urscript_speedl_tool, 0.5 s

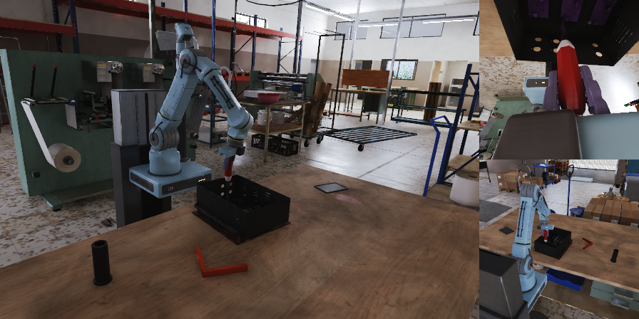R -24 373 1206, -18 98 11, -51 0 -86, 27. Base. Camera 559, 1 28 96, 100 -4 0

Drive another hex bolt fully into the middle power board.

speedl(in_tool([0.000, 0.000, 0.001, 0.00, 0.00, 0.00]), a=5)
rq_move(254)
set_base([0.000, 0.000, 0.000])
